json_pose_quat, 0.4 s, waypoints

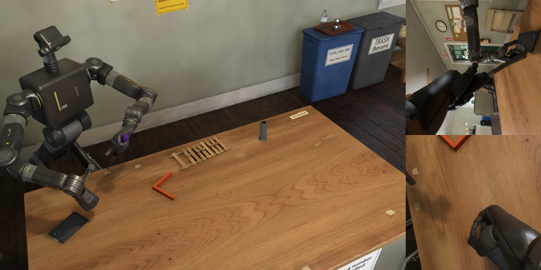R 459 -280 839, -77 14 -62, 63 32 -71, 0, tips 18 40 107, 19 52 108, 7 45 63, -10 43 56, -22 42 51. L 581 -120 1025, 71 -44 -55, 28 89 -35, 0, tips 64 -97 79, 21 -29 72, 5 -27 62, -11 -25 57, -29 -45 74. Base. Camera 1587 -850 2001, -49 63 -59, 81 59 -5
{"right": {"position": [0.459, -0.280, 0.839], "rotation": [0.386, -0.547, -0.716, 0.199], "gripper": 0.000, "thumb": [0.018, 0.040, 0.107], "index": [0.019, 0.052, 0.108], "middle": [0.007, 0.045, 0.063], "ring": [-0.010, 0.043, 0.056], "little": [-0.022, 0.042, 0.051]}, "left": {"position": [0.581, -0.120, 1.025], "rotation": [0.418, 0.053, 0.878, -0.225], "gripper": 0.000, "thumb": [0.064, -0.097, 0.079], "index": [0.021, -0.029, 0.072], "middle": [0.005, -0.027, 0.062], "ring": [-0.011, -0.025, 0.057], "little": [-0.029, -0.045, 0.074]}, "base": [0.000, 0.000, 0.000]}

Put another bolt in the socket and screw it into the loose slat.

{"right": {"position": [0.459, -0.263, 0.843], "rotation": [0.359, -0.434, -0.812, 0.153], "thumb": [0.020, 0.055, 0.097], "index": [0.023, 0.035, 0.094], "ring": [-0.010, 0.044, 0.055], "little": [-0.022, 0.042, 0.052]}, "left": {"position": [0.582, -0.120, 1.026], "rotation": [0.416, 0.053, 0.879, -0.225], "thumb": [0.064, -0.096, 0.080], "index": [0.022, -0.029, 0.069], "middle": [0.005, -0.029, 0.062], "ring": [-0.011, -0.026, 0.054]}}
